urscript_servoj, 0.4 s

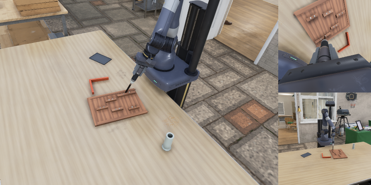R joints -31 4 133 -35 34 -11, 310 71 945, 35 -15 -92, 87 -31 38, 30. Torso joints 500. Base. Camera 844 817 1641, -44 -59 -68, -84 54 8
servoj([-0.5472, 0.0760, 2.3292, -0.6075, 0.5867, -0.1895])
rq_move(186)
set_torso([0.500])
set_base([0.000, 0.000, 0.0000])

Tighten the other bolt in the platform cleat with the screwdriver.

servoj([-0.2735, 0.1273, 2.1294, -0.1084, 0.7844, -0.8752])
rq_move(253)
